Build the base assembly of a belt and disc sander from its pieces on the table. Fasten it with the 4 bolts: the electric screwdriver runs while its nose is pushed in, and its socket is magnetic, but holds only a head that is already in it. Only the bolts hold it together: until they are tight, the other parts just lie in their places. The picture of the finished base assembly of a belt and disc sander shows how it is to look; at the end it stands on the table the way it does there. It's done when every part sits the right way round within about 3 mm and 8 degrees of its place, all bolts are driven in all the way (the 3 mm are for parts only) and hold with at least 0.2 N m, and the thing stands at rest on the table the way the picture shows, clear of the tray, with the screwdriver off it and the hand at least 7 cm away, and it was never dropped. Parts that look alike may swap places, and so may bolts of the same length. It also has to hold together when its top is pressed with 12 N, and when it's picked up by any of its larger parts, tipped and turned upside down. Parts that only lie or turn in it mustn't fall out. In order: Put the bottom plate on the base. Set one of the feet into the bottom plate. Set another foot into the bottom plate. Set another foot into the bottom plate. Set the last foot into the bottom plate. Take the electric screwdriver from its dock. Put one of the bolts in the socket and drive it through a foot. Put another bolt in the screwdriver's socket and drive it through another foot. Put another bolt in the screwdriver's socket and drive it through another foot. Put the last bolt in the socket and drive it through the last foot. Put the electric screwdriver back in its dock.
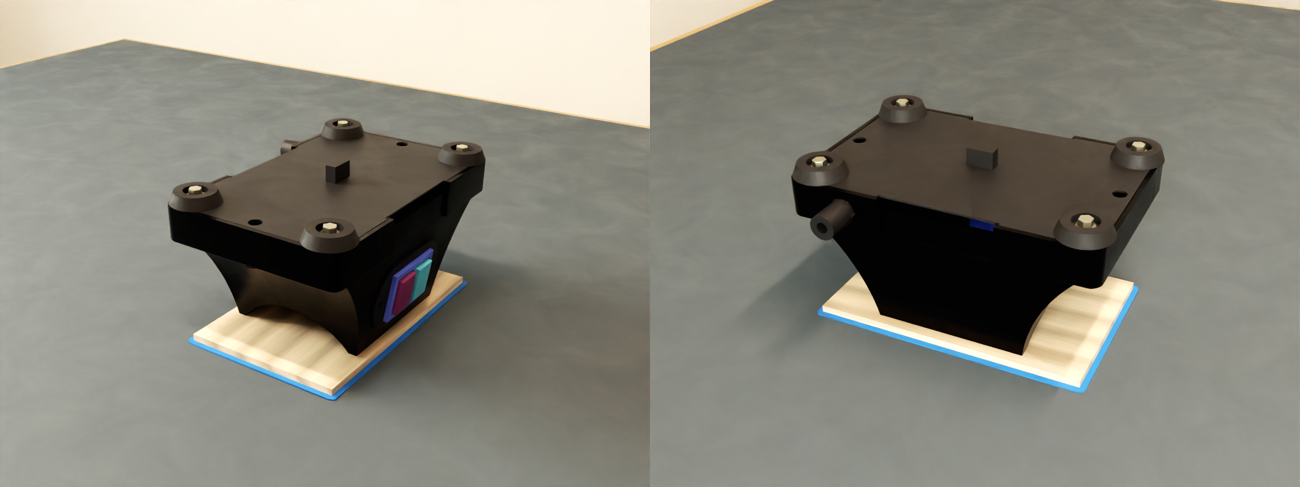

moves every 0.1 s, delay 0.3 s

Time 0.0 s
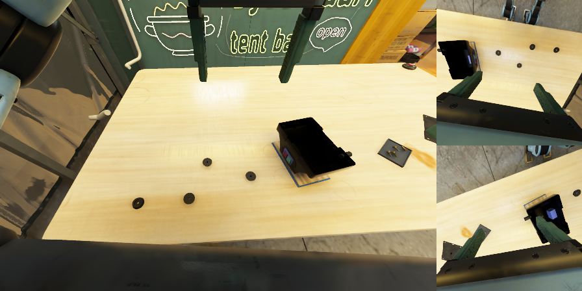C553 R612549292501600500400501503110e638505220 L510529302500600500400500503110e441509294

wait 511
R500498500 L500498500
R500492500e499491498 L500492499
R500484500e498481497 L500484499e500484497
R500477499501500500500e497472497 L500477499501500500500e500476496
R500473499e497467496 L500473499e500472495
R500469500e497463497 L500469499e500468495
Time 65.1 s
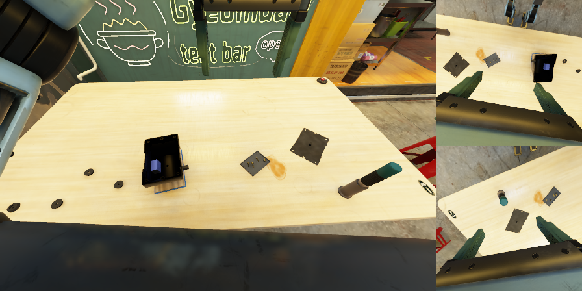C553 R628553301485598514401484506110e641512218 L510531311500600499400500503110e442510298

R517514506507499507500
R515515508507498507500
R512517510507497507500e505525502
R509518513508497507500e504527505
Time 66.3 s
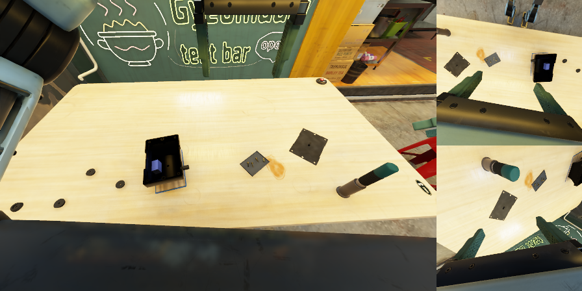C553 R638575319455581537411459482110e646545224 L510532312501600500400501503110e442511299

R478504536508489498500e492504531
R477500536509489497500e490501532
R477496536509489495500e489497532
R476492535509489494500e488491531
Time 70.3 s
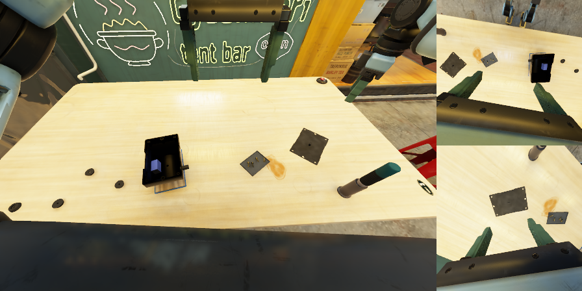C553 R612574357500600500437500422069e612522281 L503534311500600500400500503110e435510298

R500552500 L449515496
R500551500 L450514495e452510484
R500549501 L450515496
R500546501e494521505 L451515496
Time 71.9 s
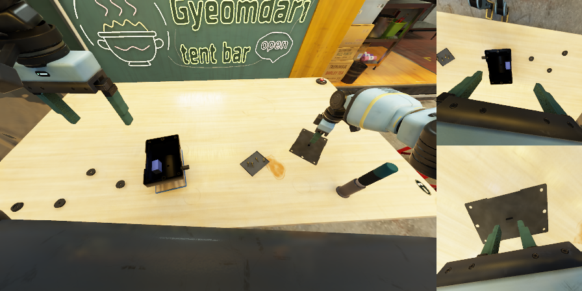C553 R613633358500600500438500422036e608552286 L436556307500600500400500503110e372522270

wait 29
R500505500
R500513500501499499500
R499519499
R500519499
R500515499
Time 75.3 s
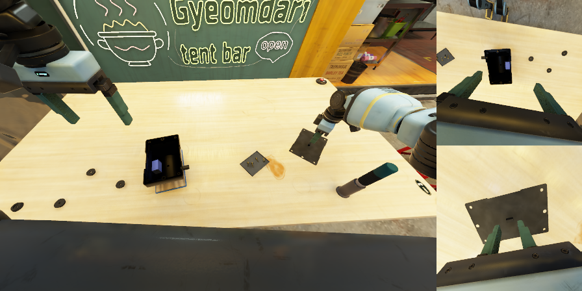C553 R613634358501600500438500422036e607554286 L436556307500600500400500503110e372522270

R500510499
R500506500
R500505500
hold
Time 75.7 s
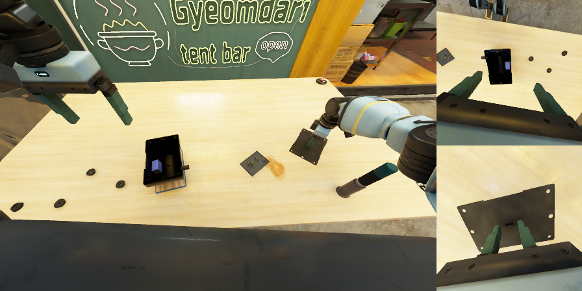C553 R613641358501600500438501421036e605557287 L436556307500600500400500503110e372522270

R499501501
R499500501500500500464
hold
hold
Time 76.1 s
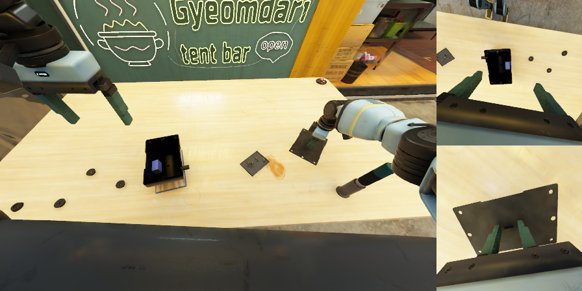C553 R613643358501600501438501421036e604559287 L436556307500600500400500503110e372522270

hold
hold
hold
hold
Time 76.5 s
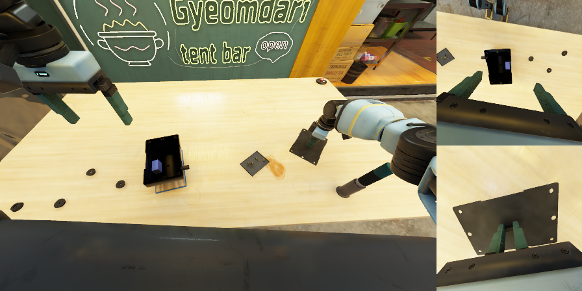C553 R612643358501600501438501421017e604559287 L436556307500600500400500503110e372522270

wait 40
R500495499
R498484496
R495474490e525473489
R490470481
R486469475 L500500500
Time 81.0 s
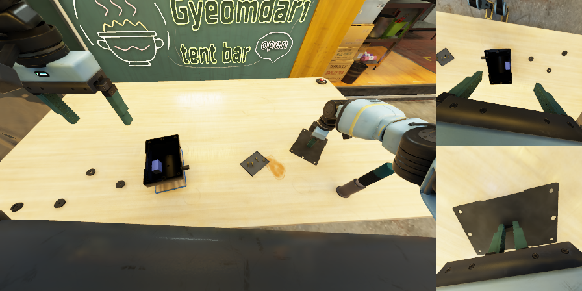C553 R612642357501600500438501421017e605559287 L436556307500600500400500503110e372522269

R481468470
R478467465e527472475
R477466463
R477466464
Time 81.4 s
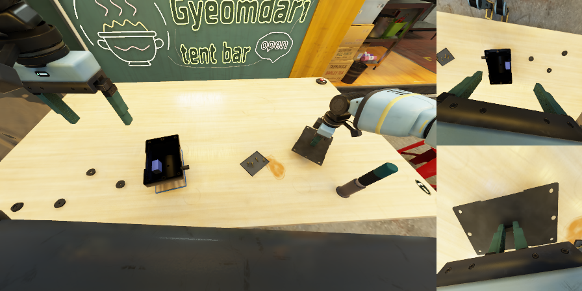C553 R607629349502600501438502421017e617546280 L436556307500600500400500503110e372522270

R478467464
R479467464e515483478
R479468465 Le500498499
R480469465e511489480
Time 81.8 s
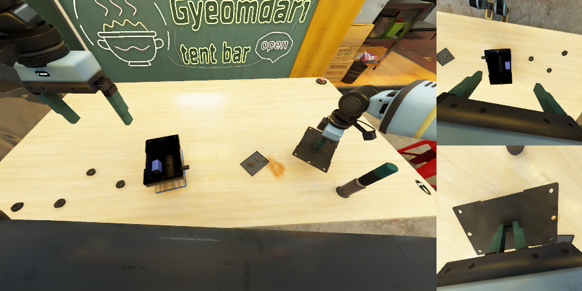C553 R598615334501600501438502421017e627536269 L436556307500600500400500503110e372522270

R483472472
R487484477
R491486488
R495492494
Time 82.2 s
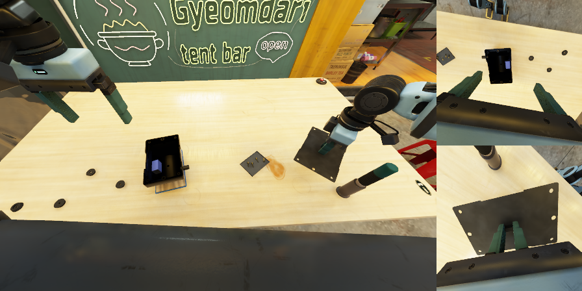C553 R589601319501600501438502421017e633529259 L436555307500600500400500503110e372521269

R498497497
hold
hold
hold
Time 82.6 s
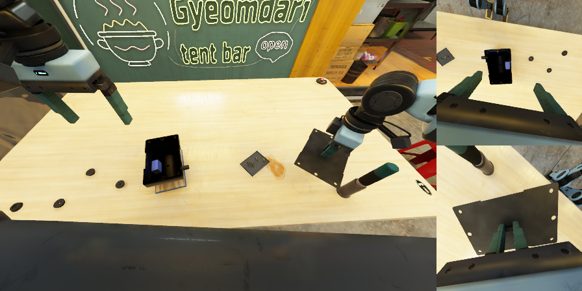C553 R586597314501600501438501421017e635528256 L436555307500600500400500503110e372521269

R499499500
hold
B500503500
B500508500
B500514500
B500519500
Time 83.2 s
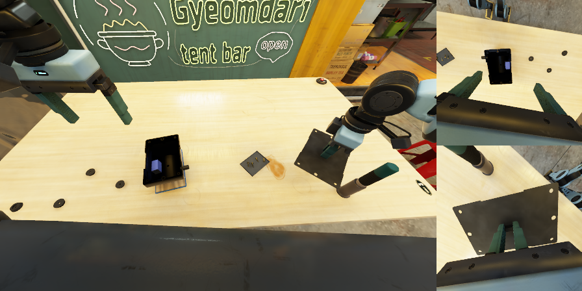C553 R586597314501600501438501421017e635528256 L436555307500600500400500503110e372521269

B500523500
B500527500
R500499500 B500530500
B500533500
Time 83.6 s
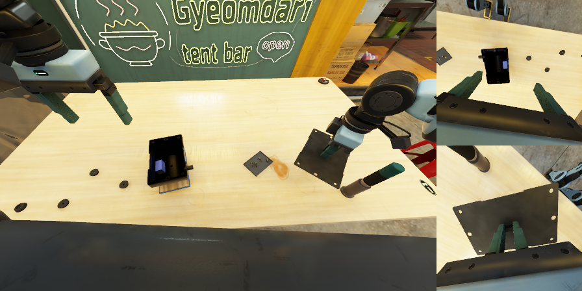C553 R586597314501600501438501421017e633528256 L436555307500600500400500503110e370521269

B500535500
B500537500
B500537500
B500537500
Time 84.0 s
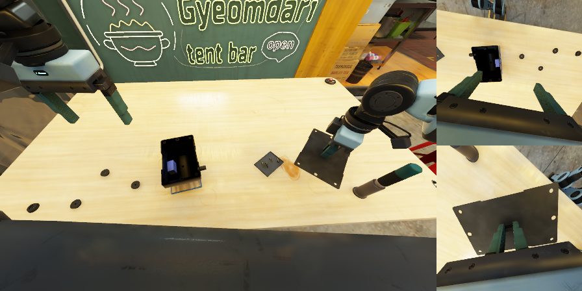C553 R586597314501600501438501421017e633528256 L436555307500600500400500503110e370521269

B500536500
B500535500
B500532500
B500529500
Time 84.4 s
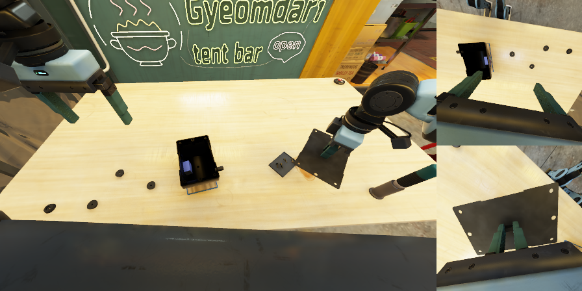C553 R586597314501600501438501421017e635528256 L436555307500600500400500503110e372521269

B500526500
B500522500
B500517500
B500512500
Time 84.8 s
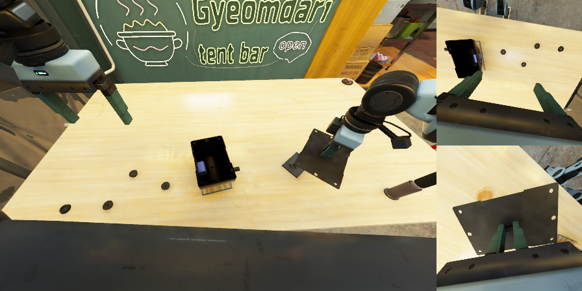C553 R586597314501600501438501421017e635528256 L436555307500600500400500503110e372521269

B500508500
hold
hold
hold
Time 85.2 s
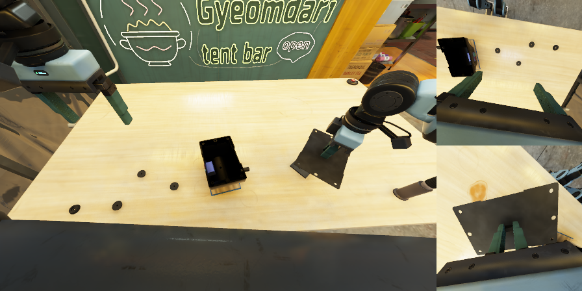C553 R586597314501600501438501421017e635528256 L436555307500600500400500503110e372521269

hold
hold
hold
hold
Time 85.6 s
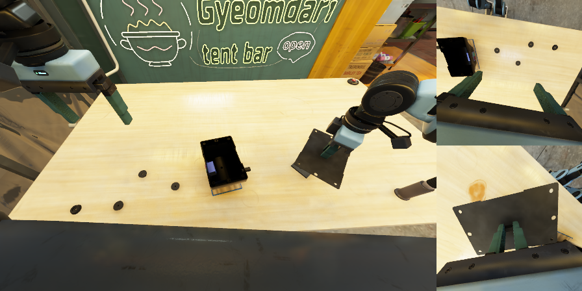C553 R586597314501600501438501421017e635528256 L436555307500600500400500503110e372521269

hold
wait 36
R493500501500498500500
R484501502500495500500
R471501503500490500500
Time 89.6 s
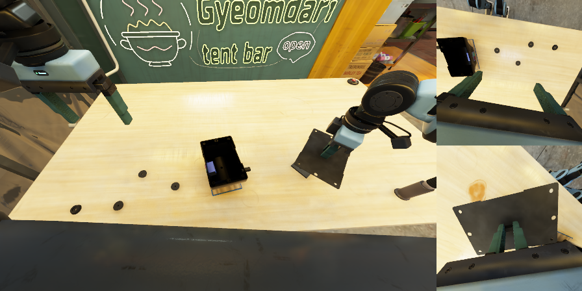C553 R586597314501600501438501421017e635528256 L436555307500600500400500503110e372521269

R458501504500485500500
R450503505500483500500e474493534
R447505505500482500500
R447505505500482500500
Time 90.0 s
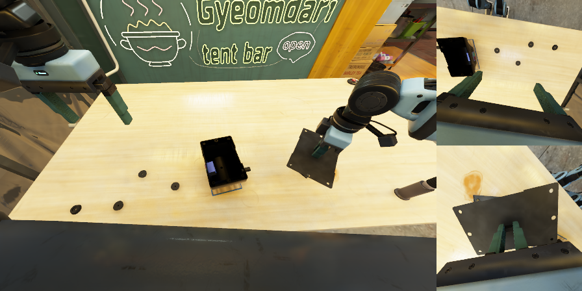C553 R577598315501600501447501415017e632527261 L436555307500600500400500503110e372521269

R446505506500482501500e463497534
R445506505500482501500
R445505504500482500500
R445504504501482500500e457502527
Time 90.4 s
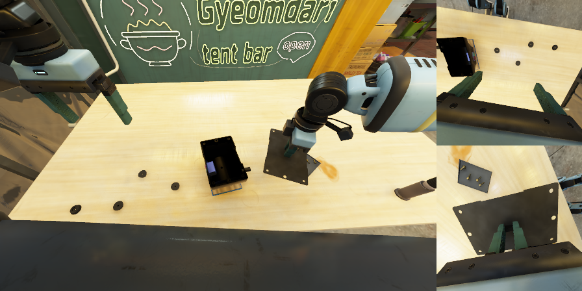C553 R554600317501600501471501404017e619526276 L436555307500600500400500503110e372521269

R446504504501482501500
R448505505500483501500
R450506505500483500500e455506517
R457507505500485500500
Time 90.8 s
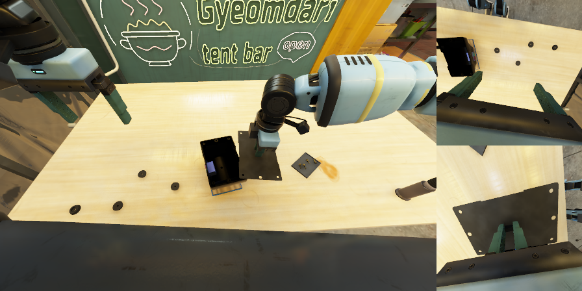C553 R530602318501600501499501400017e601525289 L436554307500600500400500503110e372521269

R465507504501489501500
R475512501500494500500
R482511502
R489513502e487506503
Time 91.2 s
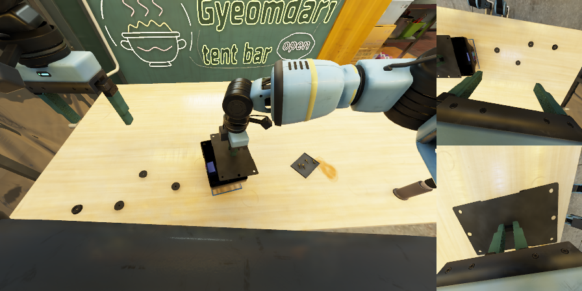C553 R509607321500600501523501403017e579531298 L436556307500600500400500503110e372522270

R495514502
R498509501
R500503500
hold
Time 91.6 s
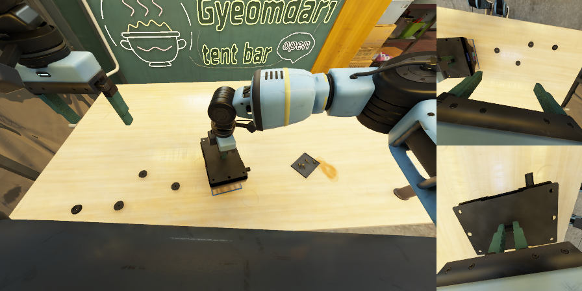C553 R503612322501600501525501403017e574533299 L436556307500600500400500503110e372521269

hold
R500499500
hold
hold
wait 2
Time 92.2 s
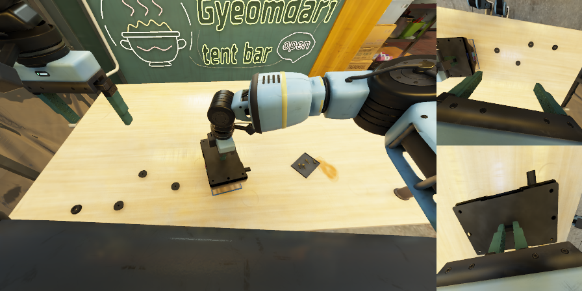C553 R503613322500600501525501403017e573535299 L436555307500600500400500503110e372521269

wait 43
R500500500501499500500
R502503501502499499500
R503505501503500498500
R502505500502500498500
R501504500
R500502499
R500500498
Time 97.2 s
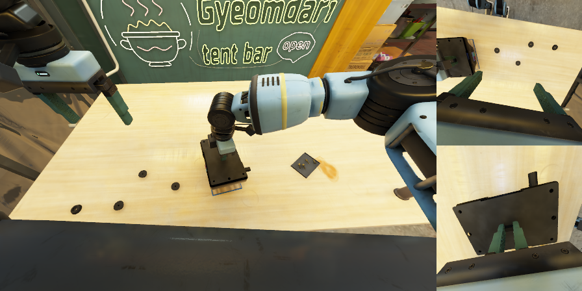C553 R504615322502600504526503403017e573535299 L436555307500600500400500503110e372521269

R501499498
hold
R501500499499499500500
R500501498498499499500
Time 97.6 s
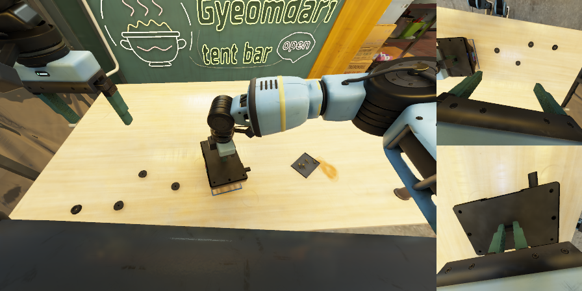C553 R504616322502600504526503403017e572535299 L436555307500600500400500503110e372521269

R499501498
R498500498
R497500498
R496500498
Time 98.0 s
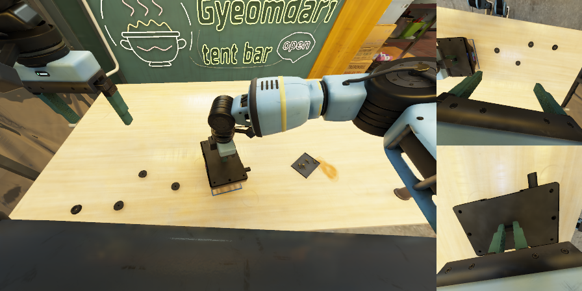C553 R504616322503600503526503403017e572536299 L436556307500600500400500503110e372521269

R497501498499500501500
R498501498499500502500
R499502498499500503500
hold
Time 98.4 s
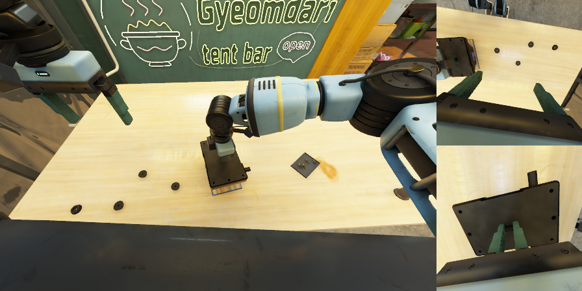C553 R503616322503600503526502403017e571536299 L436556307500600500400500503110e372521269

R500501500
R500501500500500501500
hold
hold
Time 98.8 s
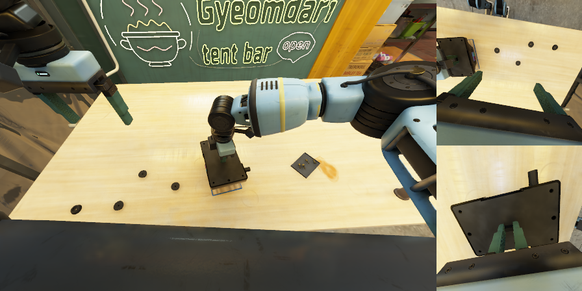C553 R503617322501600502526502403017e573537299 L436556307500600500400500503110e372521269

hold
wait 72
R501502500500500500519
hold
hold
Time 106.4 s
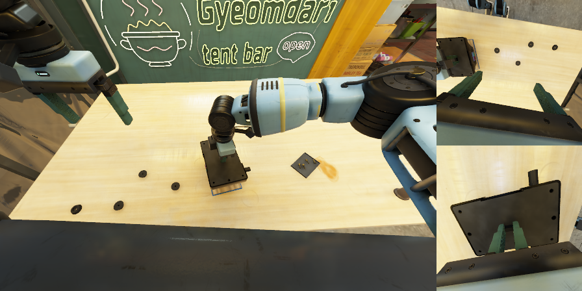C553 R503617322500600502526501403017e573537299 L436555307500600500400500503110e372521269

hold
L500500500500500500460
R501492499 L502507500500510500460
R504481498500500501518e506486498 L505516500500523500460
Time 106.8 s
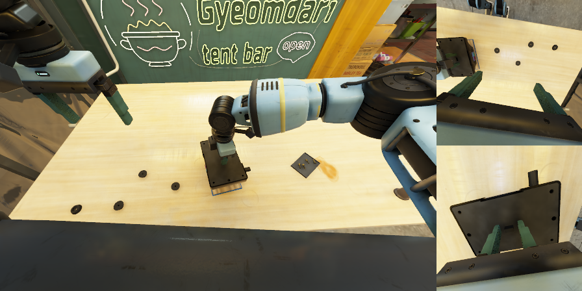C553 R504617322500600501526501403036e573537299 L436555307500600500400500503110e372521269

R506477497500501502500 L507524499500536500461
R507481494500504504500 L508530499500545500500
R506488494499513511500 L509535499500550500500
R502490496498523520500 L510536499500551500500
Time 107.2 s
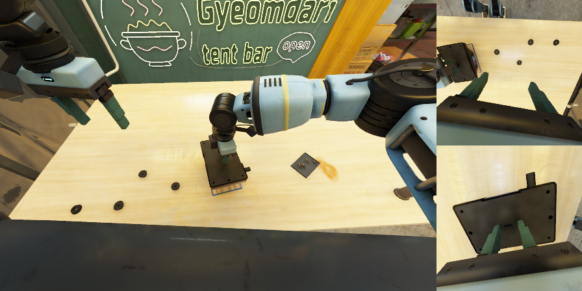C553 R504614321500600501526501403040e575535299 L437559307500600500402500519079e372523270

R501492496495529525500 L510535499500551500500e502515506
R501491496492530526500e546515484 L510534499500551500500
R500491496490529526500 L509534499500551500500
R500491496487527527500 L509534499500551500500e504514506
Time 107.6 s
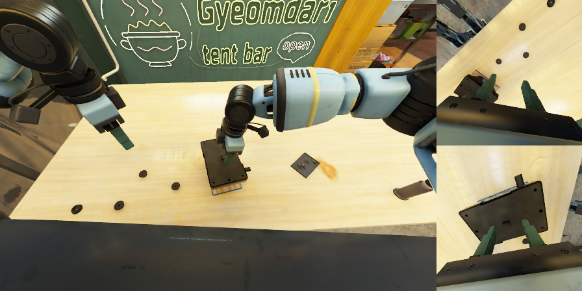C553 R506607319479598502501502400054e592535295 L441575306500600500446500584054e373532274

R501490496484526527500 L510534499500551500500
R502490496482524527500 L510535498500551500500
R502491494479522527500 L509536497500551499500
R502488495478520528500 L509533498500552499500e505513506
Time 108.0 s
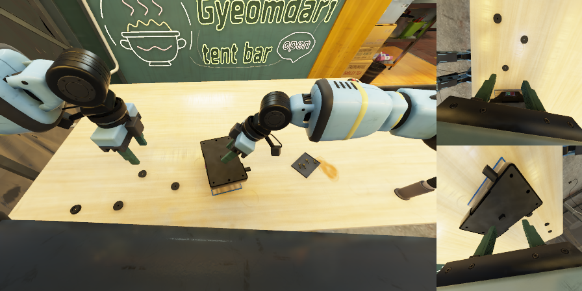C553 R506603317448585503466483407054e606541288 L445588306500600500509500600054e374537276

R503489495476518528500 L509534498500552500500
R504489495474515527500 L509535499501551500500
R504487496473512527500 L509535499501551499500e508513507
R505488495471509528500 L509535499500551500500
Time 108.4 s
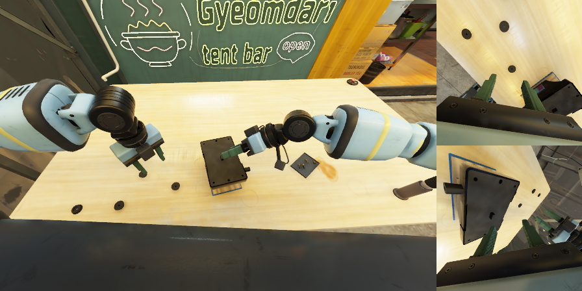C553 R508598315417555504455436438054e621557274 L449605305500600500582500558054e378545280

R505489495472506527500 L508533499500547500500
R505488496474503525500e493546473 L507531499500541500500
R503492497482501518500 L505531499500527500500
R502497499492500509500 L504529499500511499500
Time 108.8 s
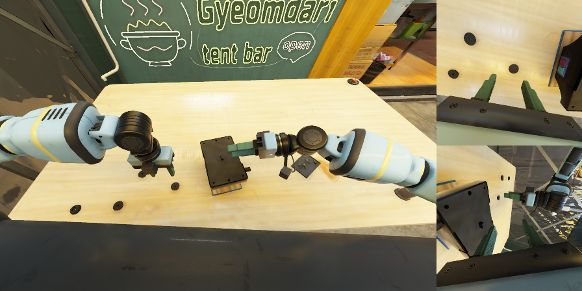C553 R510593313403525504475407473054e624570265 L452617305500600500600500495054e381549282

L503525499
L502518500501500500500
R499500499 L501511500
L500504500500500500500
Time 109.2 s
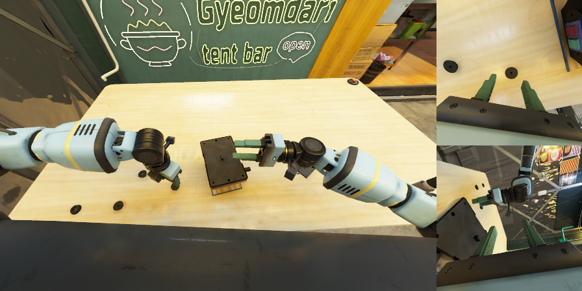C553 R511589312400501504499400500054e622583257 L455631305500600500589500455054e384555284

hold
hold
L500500500
hold
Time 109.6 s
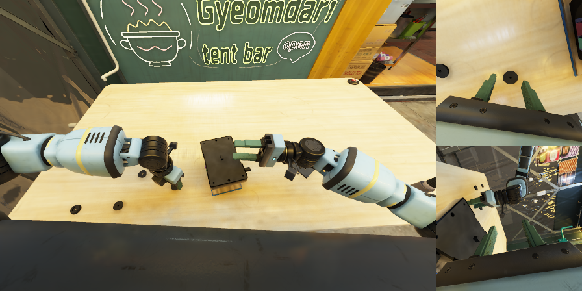C553 R511589312400501504499400499054e622583257 L455636305500600501589500455054e385558284

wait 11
L501505499
L502513498
L502515498
L500511499
L499506500
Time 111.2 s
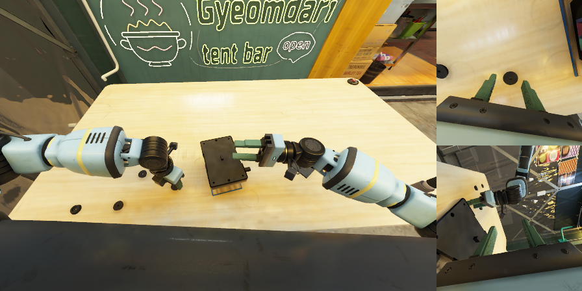C553 R511589312400500504499400499054e622583257 L456638304500600501589500455054e385558284

L500505500
hold
hold
L500500500500500500477
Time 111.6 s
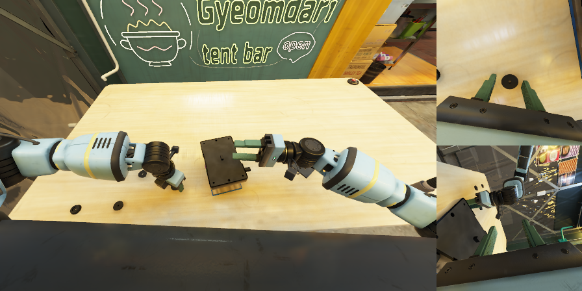C553 R511589312400501504499400499054e622583257 L456642304500600501589500455054e386561284

hold
hold
hold
hold
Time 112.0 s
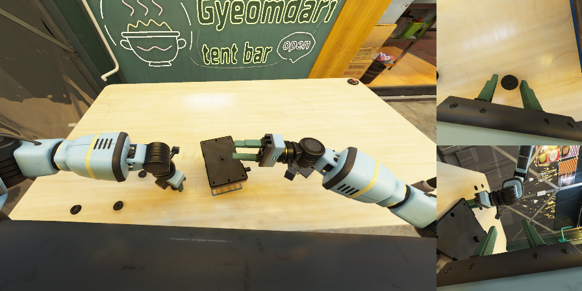C553 R511589312400501504499400499054e622583257 L456643304500600501589500455040e386561284

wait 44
L500491500
L502481500500499500500e498488502
L504477501500492497500
L505481501499481494500
L506484501497469491500
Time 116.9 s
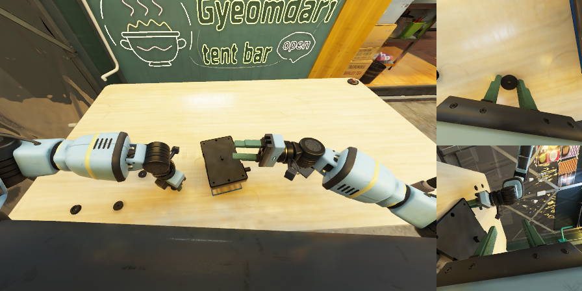C553 R511589312400501504499400499054e622583257 L456641304500600501589500455034e386561284

L507485501495460488500
L507485501493456487500
L507485501491455487500e485500486
L508485502488455487500
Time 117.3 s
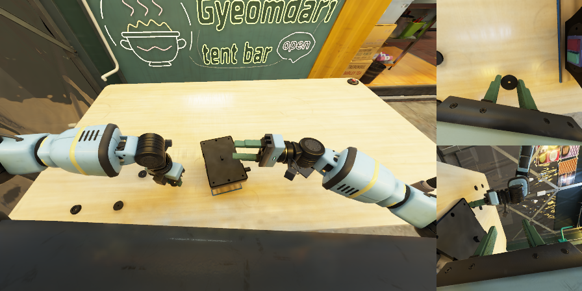C553 R511590312400500504499400499054e622583257 L459632304511599500599490488034e381558281

L509485502486456487500
L510485501484457487500
L510485501482458487500e490500488
L510485502479459487500
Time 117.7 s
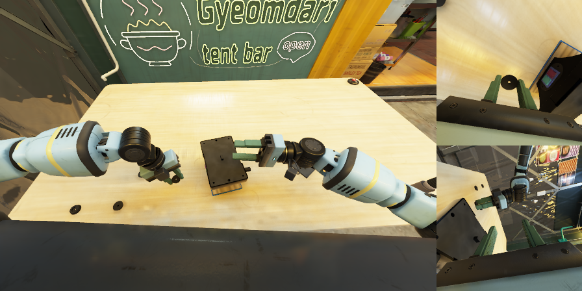C553 R511589312400501504499400499054e622583257 L461626305528596499585475546034e376558276

L511486502477460487500
L511487502475461487500
L511486503474462487500
L512487503471463487500e496500494
